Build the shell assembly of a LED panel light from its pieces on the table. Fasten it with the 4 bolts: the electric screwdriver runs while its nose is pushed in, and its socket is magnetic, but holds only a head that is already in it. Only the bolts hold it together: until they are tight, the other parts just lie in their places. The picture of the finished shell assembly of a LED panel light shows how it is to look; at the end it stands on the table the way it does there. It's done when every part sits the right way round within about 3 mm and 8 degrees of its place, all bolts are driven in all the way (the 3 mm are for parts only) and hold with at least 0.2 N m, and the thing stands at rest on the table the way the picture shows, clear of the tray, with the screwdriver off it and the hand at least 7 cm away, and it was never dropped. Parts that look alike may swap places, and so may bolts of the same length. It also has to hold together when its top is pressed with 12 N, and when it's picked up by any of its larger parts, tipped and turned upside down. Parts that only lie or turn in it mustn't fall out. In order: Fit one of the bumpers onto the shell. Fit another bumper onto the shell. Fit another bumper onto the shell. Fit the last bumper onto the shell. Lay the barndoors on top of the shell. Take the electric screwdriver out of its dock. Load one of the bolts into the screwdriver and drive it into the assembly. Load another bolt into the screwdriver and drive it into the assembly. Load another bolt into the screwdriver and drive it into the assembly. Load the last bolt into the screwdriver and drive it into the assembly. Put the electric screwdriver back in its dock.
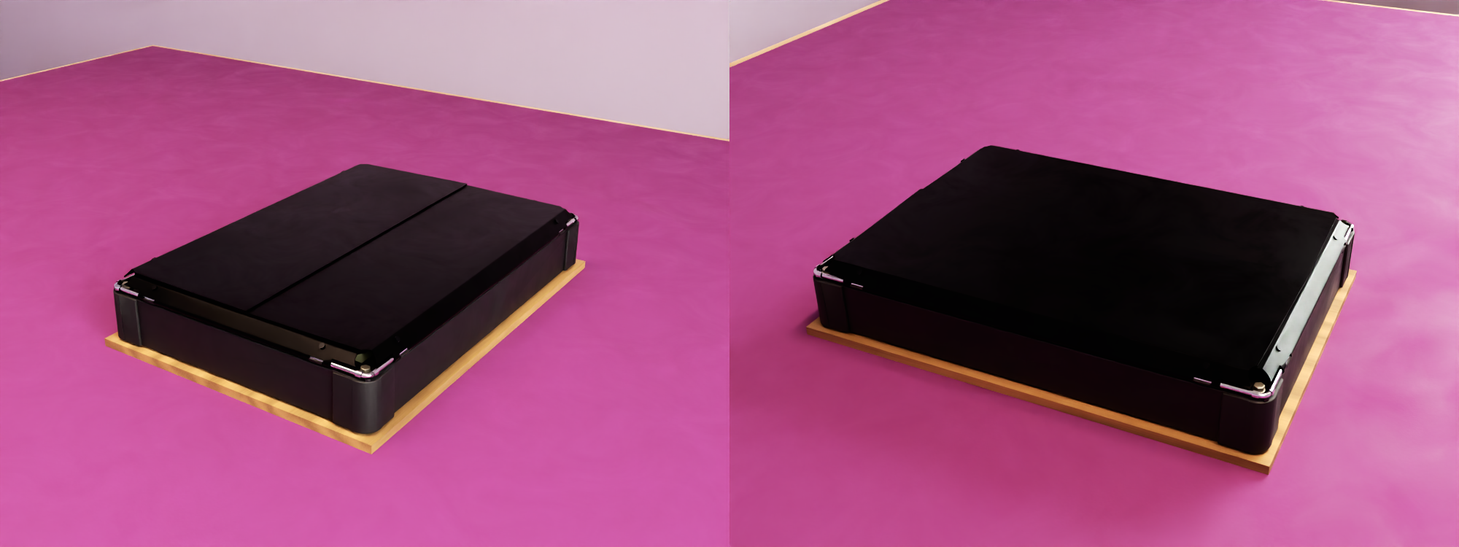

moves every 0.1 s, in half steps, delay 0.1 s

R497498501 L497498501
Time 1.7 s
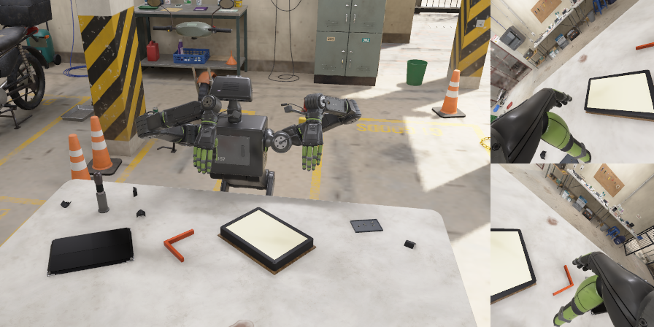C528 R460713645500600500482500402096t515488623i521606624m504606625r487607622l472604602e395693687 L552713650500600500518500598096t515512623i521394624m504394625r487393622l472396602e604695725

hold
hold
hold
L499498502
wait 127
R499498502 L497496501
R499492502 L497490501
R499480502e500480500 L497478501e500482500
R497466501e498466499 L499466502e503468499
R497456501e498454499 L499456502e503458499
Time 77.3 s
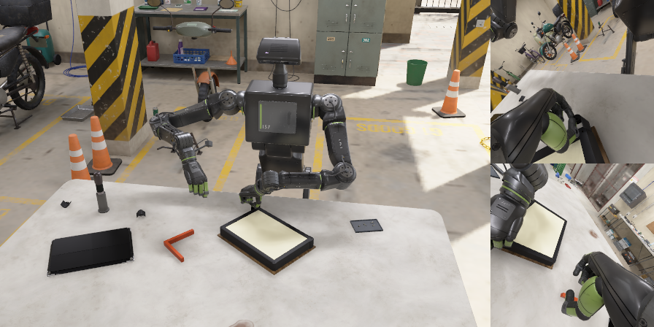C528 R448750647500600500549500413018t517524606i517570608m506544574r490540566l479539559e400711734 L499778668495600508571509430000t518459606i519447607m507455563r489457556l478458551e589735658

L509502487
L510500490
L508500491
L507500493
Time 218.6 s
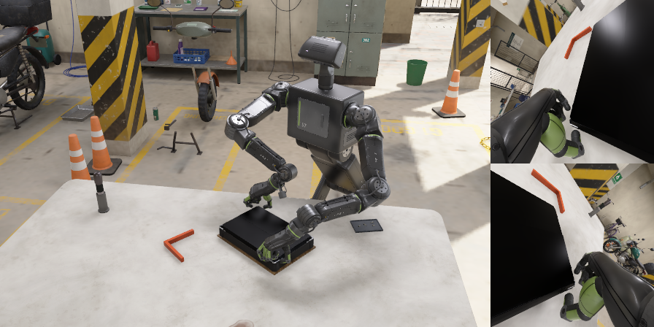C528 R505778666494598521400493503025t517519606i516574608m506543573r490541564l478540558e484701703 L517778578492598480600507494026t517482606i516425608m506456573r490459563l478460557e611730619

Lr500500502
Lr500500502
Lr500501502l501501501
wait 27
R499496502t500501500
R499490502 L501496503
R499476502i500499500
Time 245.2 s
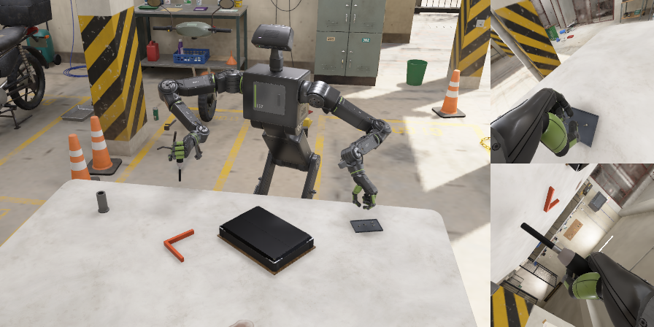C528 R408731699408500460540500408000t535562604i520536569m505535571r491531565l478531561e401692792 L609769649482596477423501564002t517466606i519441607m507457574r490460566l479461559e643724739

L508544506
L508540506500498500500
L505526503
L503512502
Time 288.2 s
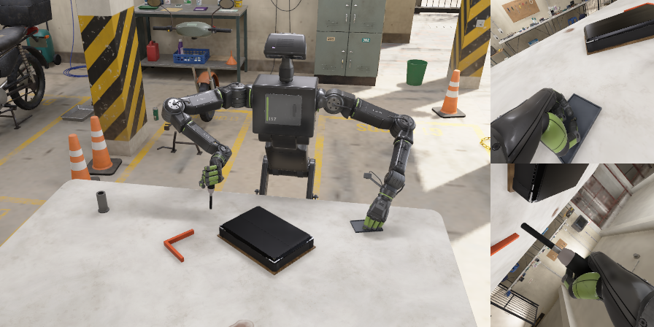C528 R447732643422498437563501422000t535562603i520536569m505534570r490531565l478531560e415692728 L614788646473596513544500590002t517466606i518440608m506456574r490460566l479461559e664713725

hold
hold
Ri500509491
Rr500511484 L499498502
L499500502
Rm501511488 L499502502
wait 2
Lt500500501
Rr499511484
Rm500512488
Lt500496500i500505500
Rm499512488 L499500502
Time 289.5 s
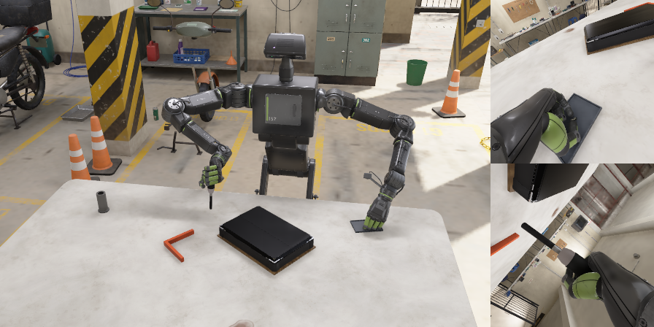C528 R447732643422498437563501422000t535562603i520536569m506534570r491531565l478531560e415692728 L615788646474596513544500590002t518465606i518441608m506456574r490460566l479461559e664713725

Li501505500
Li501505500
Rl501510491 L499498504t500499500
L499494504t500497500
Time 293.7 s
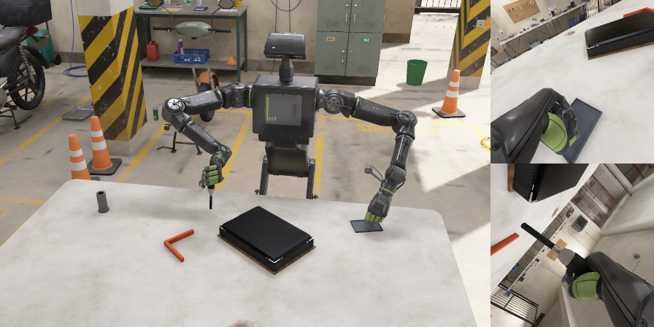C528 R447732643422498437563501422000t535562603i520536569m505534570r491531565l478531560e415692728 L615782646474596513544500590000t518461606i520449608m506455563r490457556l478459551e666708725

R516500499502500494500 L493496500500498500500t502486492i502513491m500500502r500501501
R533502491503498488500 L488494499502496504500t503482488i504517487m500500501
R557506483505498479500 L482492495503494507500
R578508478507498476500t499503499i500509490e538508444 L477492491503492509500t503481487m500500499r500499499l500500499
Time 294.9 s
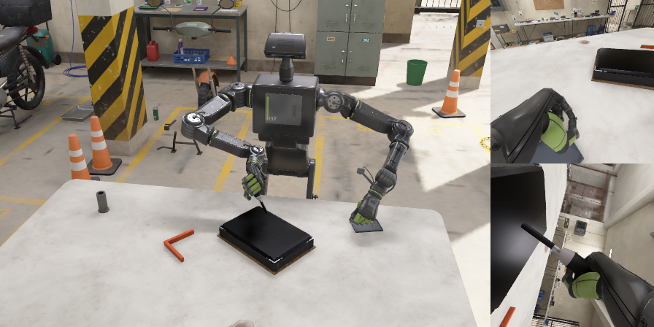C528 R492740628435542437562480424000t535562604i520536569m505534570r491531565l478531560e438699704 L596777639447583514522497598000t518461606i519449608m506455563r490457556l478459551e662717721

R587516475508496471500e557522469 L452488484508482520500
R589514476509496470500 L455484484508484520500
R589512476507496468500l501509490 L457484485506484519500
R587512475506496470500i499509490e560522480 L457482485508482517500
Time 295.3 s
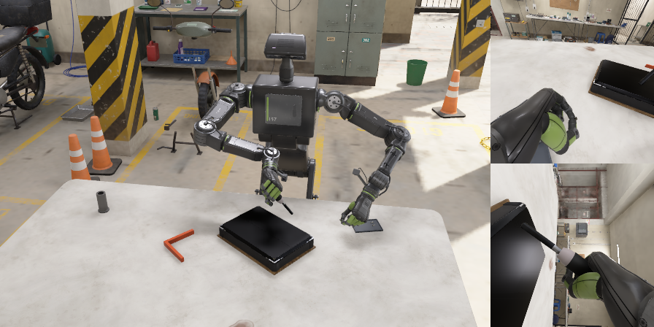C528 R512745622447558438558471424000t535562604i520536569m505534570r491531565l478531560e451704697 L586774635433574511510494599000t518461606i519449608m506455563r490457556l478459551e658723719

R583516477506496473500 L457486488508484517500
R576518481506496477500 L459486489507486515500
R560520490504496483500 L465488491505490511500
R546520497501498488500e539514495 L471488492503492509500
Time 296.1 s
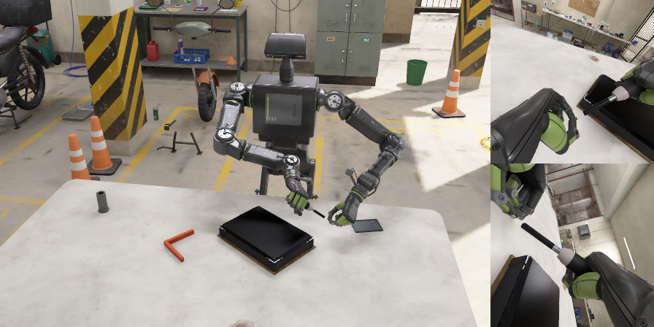C528 R537754617462571440553463424000t535562604i520536569m505534570r491531565l478531560e471713693 L573770630421561505497487599000t518461606i519449608m506455563r490457556l478459551e653730715

R502500504
L498494503
Rr499511485
L499496502
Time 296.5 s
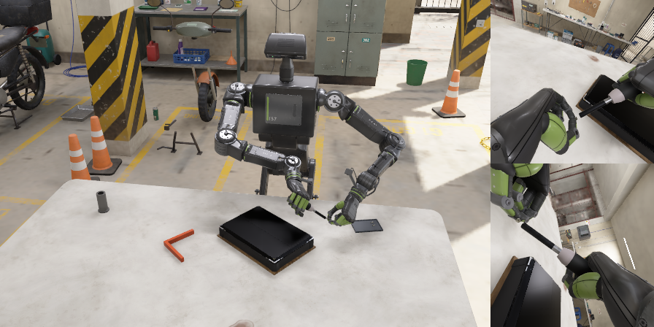C528 R538755617462570440553463424000t535562604i520536569m505534570r490531565l478531560e472714693 L572769630421561505497487599000t518461606i519449608m506455563r490457556l478459551e652730715

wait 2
Rm501512488
Rr500511484
R501496506l501509491
R504494508
R506494509
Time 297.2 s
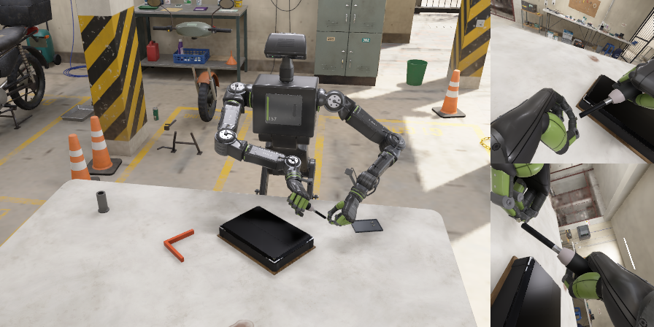C528 R538755617462570440553463424000t535562604i520536569m506534570r491531565l478531560e472714693 L572770630421561505497487599000t518461606i519449608m506455563r490457556l478459551e652730715

R505498506m500512488 Li504518486
R505500503
R503502502
Rm499512488
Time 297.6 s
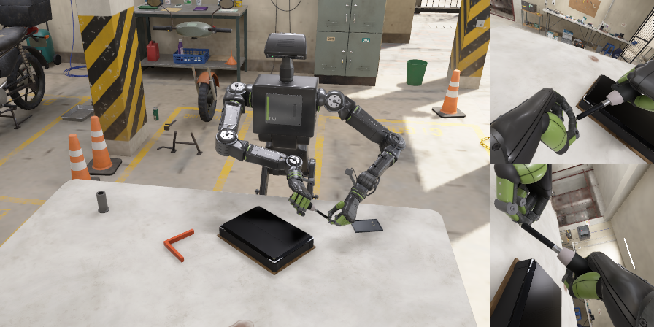C528 R539755618462570440553463424000t535562604i520536569m506534570r491531565l478531560e473714693 L572770630421561505497487599000t518461606i519449608m506455563r490457556l478459551e652730715

R503502502
R505502503r499511485
R507504505
R507504505
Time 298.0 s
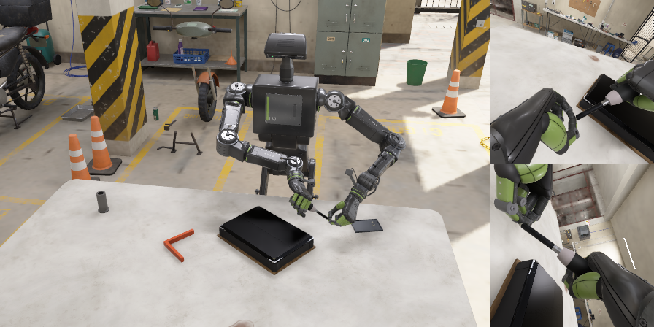C528 R540756618463571440553463424000t535562604i520536569m505534570r491531565l478531560e474715693 L573770630421561505496487599000t518461606i519449608m506455563r490457556l478459551e653730715

R508504506
R509506504
R509506504m500512489
R508504506
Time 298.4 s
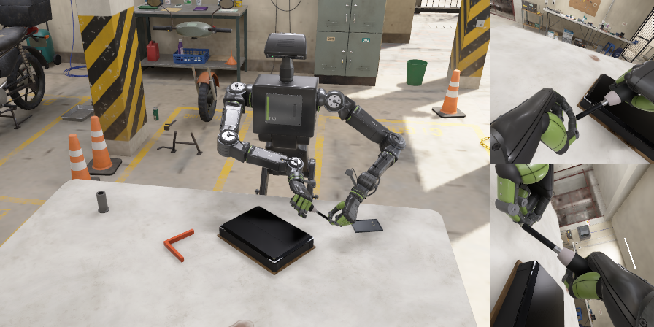C528 R541757617463571440553463424000t535562604i520536569m505534570r491531565l478531561e475715693 L573770630421561505496487599000t517461606i519448608m506455563r490457556l478459551e653730715

hold
R504498505
R499494504i501509490
R497490505
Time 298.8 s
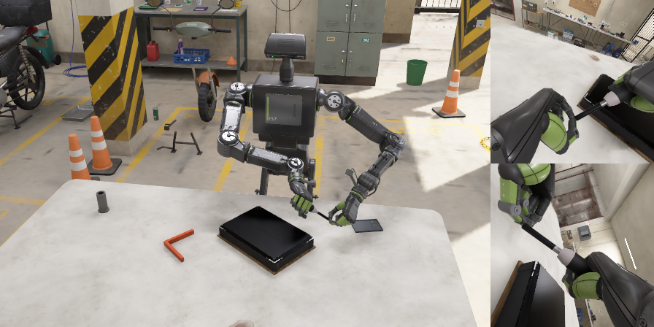C528 R541757618463571440553463424000t535562604i520536569m505534570r491531565l478532561e475715693 L573770630421561506496486599000t518461606i519449608m506455563r490457556l478459551e653730715

R495490504
R497492505
hold
Rr499511484l501509490
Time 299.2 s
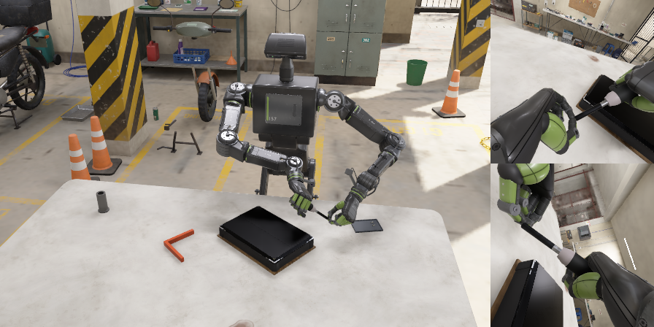C528 R540756618463571440553463424000t535562604i520537569m505534570r491531565l478531561e474715693 L572770630421561505497487599000t518461606i519449608m506455563r490457556l478459551e652730715

R501496503i500509490
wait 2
Rm501512488 L498498503t503483489i504516488
Lt501492495i501508495
Lt500501500i500499500
L496496502t500503500i499498500
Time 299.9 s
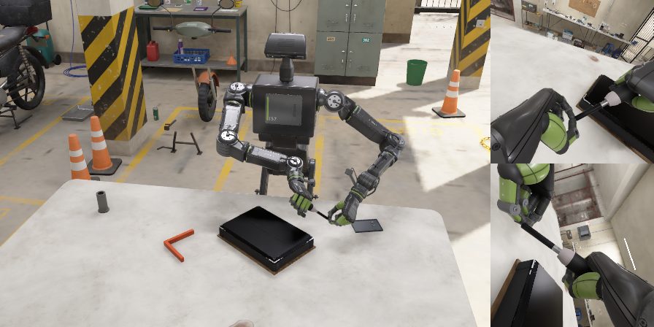C528 R540756618463570440553463424000t535562604i520536569m506534570r491531565l478531560e474715693 L572770630421561505497487599000t518461606i520449608m506455563r490457556l478459551e653730715

Lt500505500i498495500
Lt500506500i499491500m500501504r500501502l500501501
Rm499512489 Lt500502500i499491500m500501507r500502506l501502505
Li498496500m500501507r500501504l500501504
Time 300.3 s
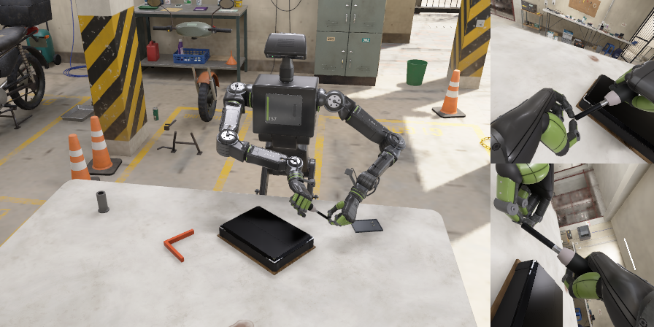C528 R540756618463571440553463424000t535562604i520537569m506534570r491531565l478531560e474715693 L572770630421561505497487599001t518465606i520444608m506456564r490457557l478459551e652730715

Li499500500m500500506r500503504l501501503
Ri499509490 Lm500500504r500502504l500500502
Rl502509490
Li500501500l500500502
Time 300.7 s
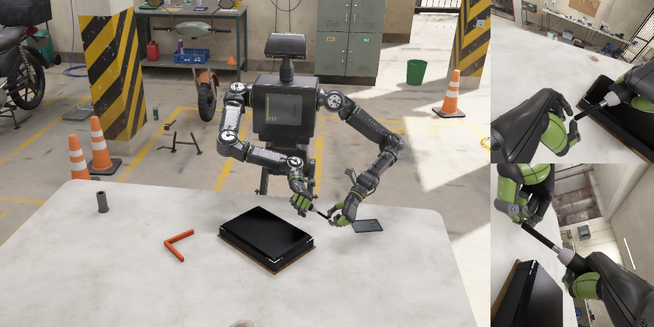C528 R540756618462570440553463424000t535562604i520537569m505534570r491531565l478531560e474715693 L572770630421561505497487599003t518466606i518440608m506457573r490461563l478461556e652730715

Lm500500501r500499501
Lr500499501l501501503
Ll501500502
Lr500500501
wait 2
Rl501509491
Ri500508489m500512488r498511484
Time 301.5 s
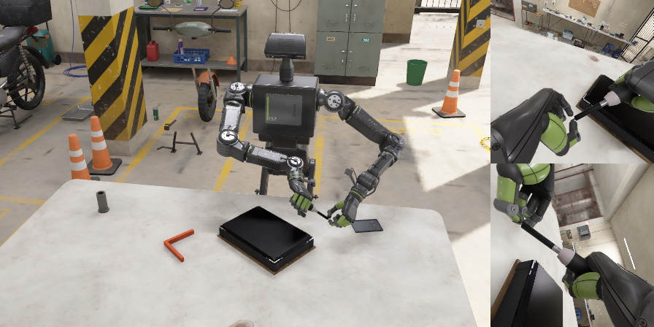C528 R540756618462570440553463424000t535563604i520537569m505534570r491531565l478531560e474715693 L572770630421561505497487599002t518465606i518440608m506457574r490460566l479461560e652730715

hold
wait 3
Rr499511484
hold
hold
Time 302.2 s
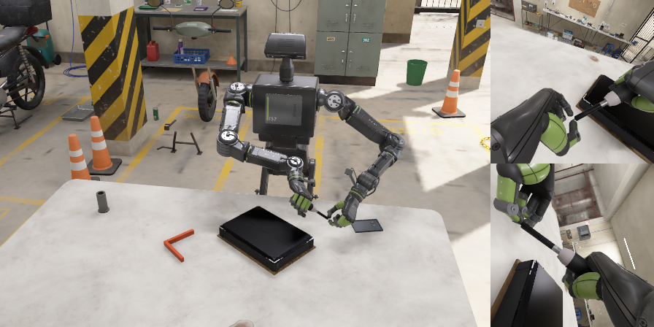C528 R540756618462570440553463424000t535562604i520536569m505534570r491531565l478531560e474715693 L572770630421561505497487599002t518465606i518440608m506457574r490460566l479461560e652730715

hold
Ri500509490
Rr500511484
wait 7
Rm500512489
hold
hold
Rr499511484
hold
R493492503 L499498502
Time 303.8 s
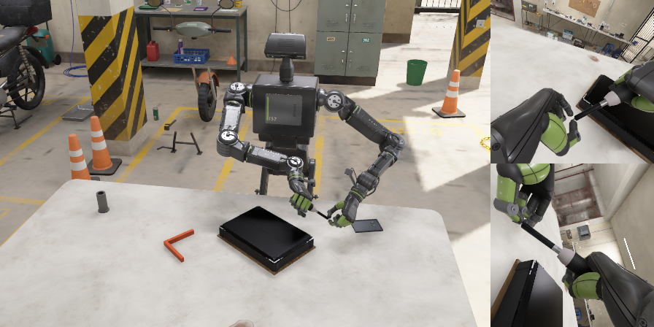C528 R540756618462570440553463424000t535563604i520536569m506534570r491531565l478531560e474715693 L572770630421561505497487599002t518465606i518440608m506457574r490460566l479461560e652730715

R484484501
R467472502498500506500 L499500502
R452462503497502515500e469468496 L501500503
R438454509494504527500 L502500504
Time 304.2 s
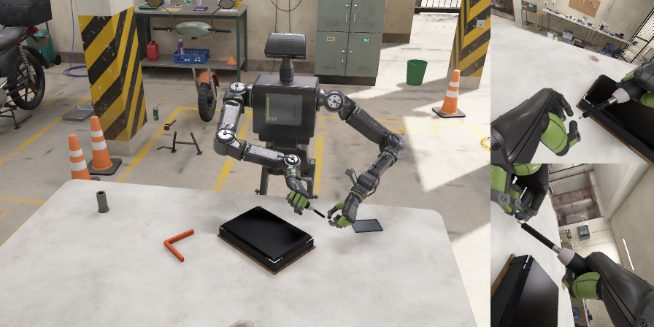C528 R535752618460568439554464424000t535563604i520536569m506534570r491531565l478531560e471713693 L572770630421561505497487599002t518465606i518440608m506457574r490460566l479461560e652730715

R428452516491504542500 L505498503
R425450521489506551500e473454496 L505496503
R424448523486508556500r498511485 L505496503
R424448523485508558500 L506494502
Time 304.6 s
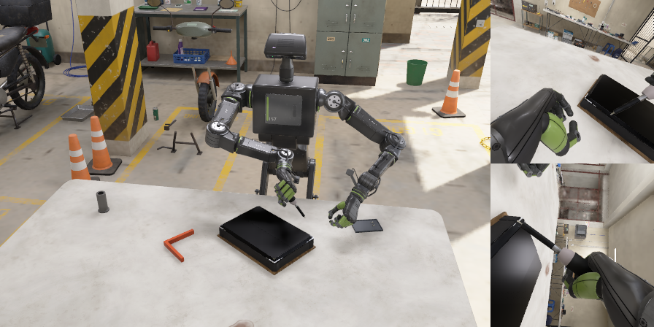C528 R520742621439547436561477424000t535563604i520536569m506534570r491531565l478531560e463704692 L574770630421561505497487599002t518465606i518440608m506457574r490460566l479461560e653730715

R422450522487506559500e474452502 L509494501
R419456522488502553500 L511494502
R415462525488494545500 L509492504
R413474525493478532500e414454538 L509490504
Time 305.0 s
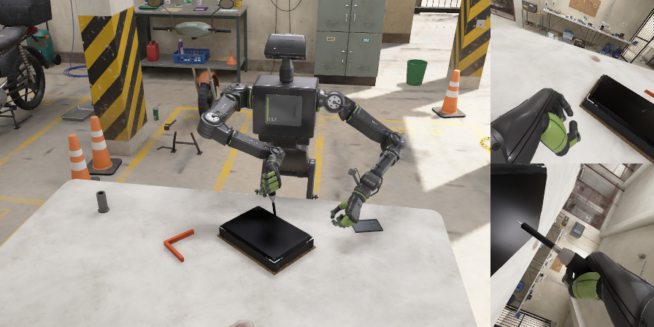C528 R502731625426512434566495425000t535563604i520536569m506534570r490531565l478531560e457695693 L576770630421561505497487599002t518465606i518440608m506457574r490460566l479461560e654729716

R413488525499462519500r499511484 L511490502
R413498525504450508500 L511490502
R413506528508444503500e362490621 L509492504
R418504528507444500500i501508489 L508488503e507498500
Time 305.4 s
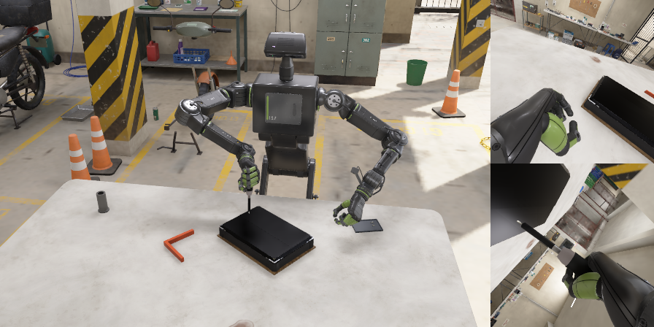C528 R485729629448503415585504448000t535563604i520537569m506534570r491531565l478531560e433686706 L578768630421561505497487599002t518465606i518440608m506457574r490460566l479461560e655726717

R421504526507444500500 L507488500
R439506522507456500500 L505494503
R460498512504472501500r500511485
R477504506504482501500 L502498501
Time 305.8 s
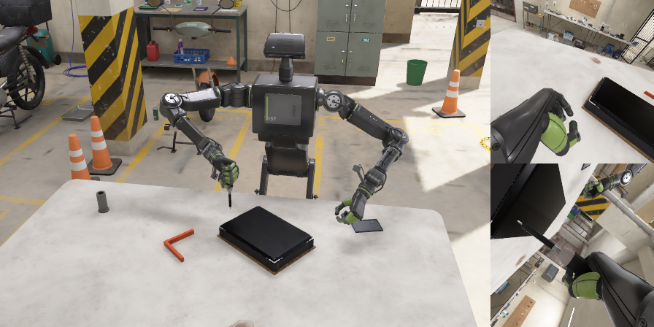C528 R472730634480506402598506480000t535562604i520537569m506534570r491531564l478531560e412688733 L580766630421561505496487599002t518465606i518440608m506457574r490460566l479461560e656725717

R483498503503486499500t499503498 L503498499
R482496505503486499500i500508490
R478498507502488501500 L502496504
R477498509502488501500r499511485
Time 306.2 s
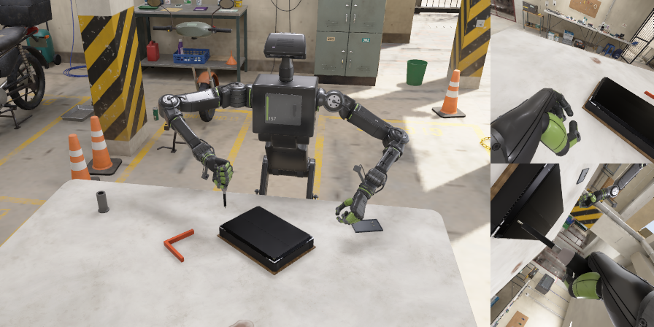C528 R468731634491508401599507491000t535563603i520537569m506534570r491531564l478531560e409692741 L580766630421561505497487599002t518465606i518440608m506457574r490460566l479461560e656725717

R481498506503486499500e494506515 L501496503
R477500506504484501500 L502494501e501500498
R474502509504482501500i499508489e501462496 L503494502
R481492506502486501500 L504492498
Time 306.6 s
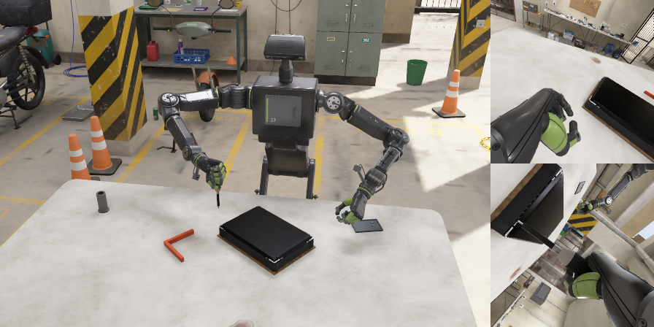C528 R463731636501509400600508502000t535563603i520537569m506534570r491531564l478531560e408692744 L580765630421561505497487599002t518465606i518440608m506457574r490460566l479461560e657725717

hold
R502496501503498499500
R503496502
hold
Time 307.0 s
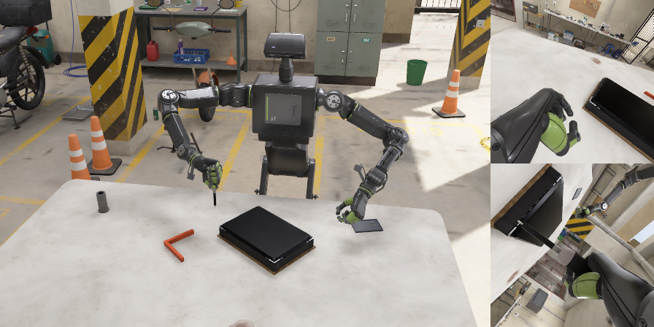C528 R462731636506511401599508507000t535563603i520537569m506534570r491531564l478531560e408688744 L580765630421561505497487599002t518465606i518440608m506457574r490460566l479461560e657724717

hold
B501500501
Rr498511485 B505499508
B514496521
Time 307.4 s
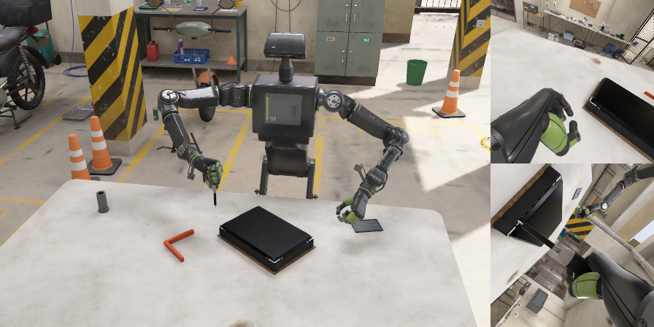C528 R462731636506511401599508507000t535563603i520537569m506534570r491531564l478531560e408688743 L581765630421561505496487599002t518465606i518440608m506457574r490460566l479461560e657724717

B524494536
R497502493502500501500 B533493549
B540491559
R501500496r499511485 B545490567
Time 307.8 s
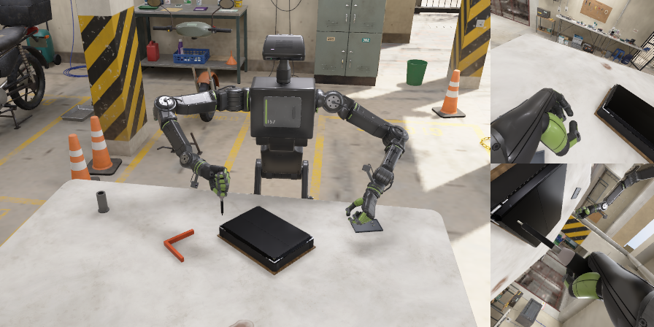C528 R473731617518511402598508519000t535563603i520536569m506534570r491531564l478531560e407688722 L592765626421561495484487598002t518465606i518440608m506457574r490460566l479461560e657724720

B548490572
B549490573
B547491570
B543491564
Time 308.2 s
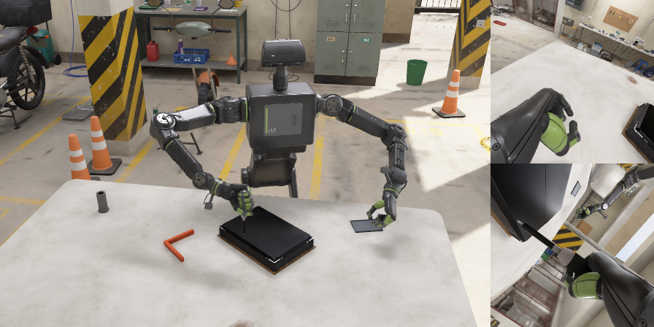C528 R499732586538511408592508539000t535563603i520537569m506534570r491531564l478531560e412687676 L613765620424561479464487592002t518465606i518440608m506457574r490460566l479461560e657724726

R503494507500500500500 B538492556
R500494507 B530493544
B521495531
B510498516
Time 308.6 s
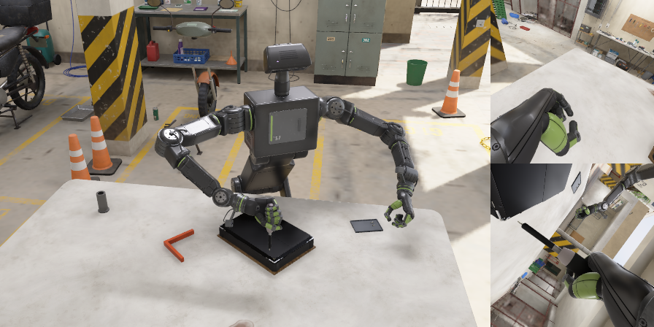C528 R522732567552511415584508553000t535563603i520537569m506534570r491531564l478531560e423688640 L630766618428561468450487586002t518465606i518440608m506457574r490460566l479461560e656724731

Rr500511485
hold
hold
hold
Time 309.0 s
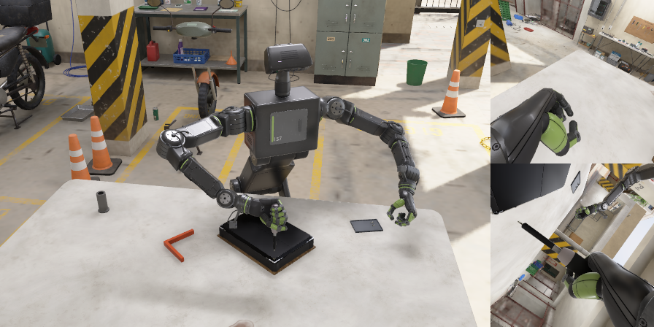C528 R525731567554510416583508554000t535563603i520537569m506534570r491531564l478531560e425688635 L632765620428561466449487585002t518465606i518440608m506457574r490460566l479461560e656724733

hold
Rr499511485
hold
hold
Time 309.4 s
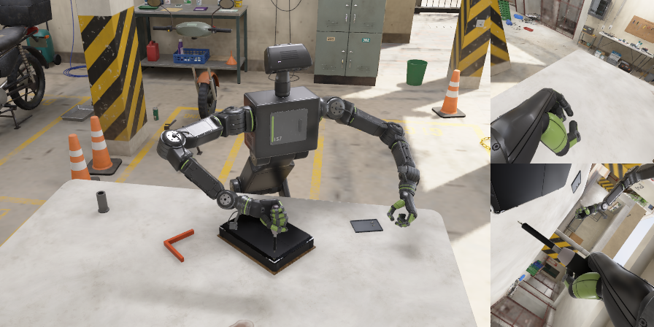C528 R525732566554511416583508555000t535563603i520537569m506534570r491531564l478531560e426688634 L632766619428561466449487585002t518465606i518440608m506457574r490460566l479461560e656724732

hold
hold
R500498500
R503508499
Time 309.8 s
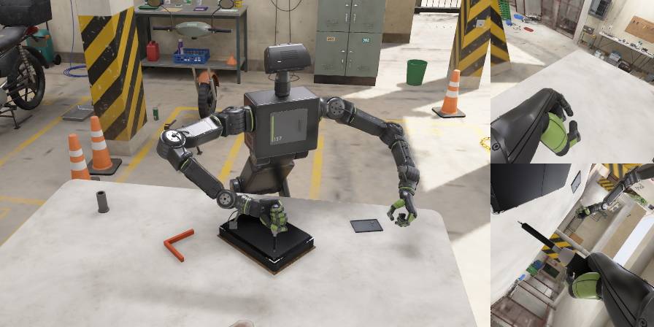C528 R525731566554511416583508554000t535563603i520537569m506534570r491531564l478531560e426688634 L632765619428561466449487585002t518465606i518440608m506457574r490460566l479461560e656724732

R507518497500498500500
R509520494
R510520492
R508512496
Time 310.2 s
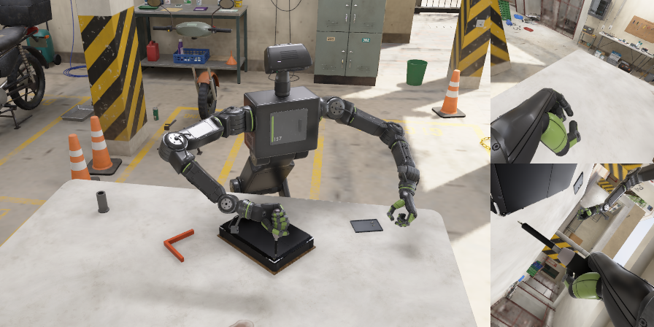C528 R526735565554510417583508555000t535563603i520537569m506534570r491531564l478531560e428689632 L632765619428561466449487585002t518465606i518440608m506457574r490460566l479461560e656724732

hold
R499496502502498501500r498511485l501510492
R498496503
hold
